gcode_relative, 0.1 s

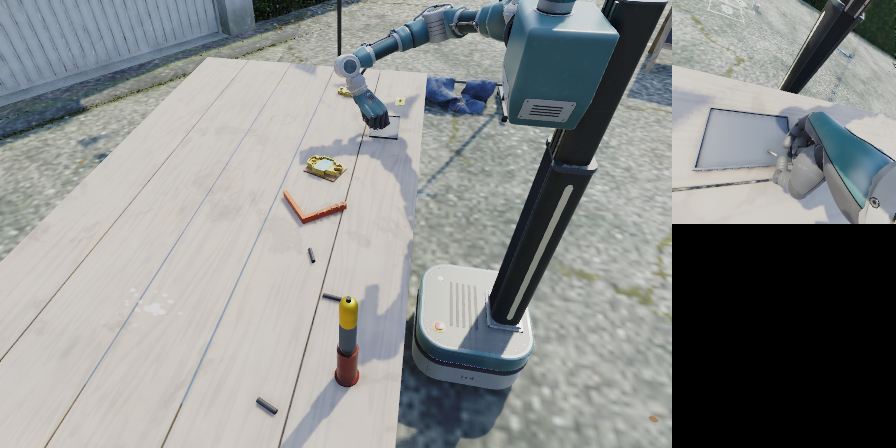R 433 -263 785, 2 -17 -99, -89 44 -9, 5, tips 17 32 106, 18 62 108, 6 44 74, -9 40 66, -22 39 59. Base. Camera 310 1013 1538, 14 -71 -69, -98 -19 -1

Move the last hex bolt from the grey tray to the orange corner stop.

G91 G1 X0.0 Y-0.5 Z-1.3 A0.0 B0.0 C0.0 S5.3
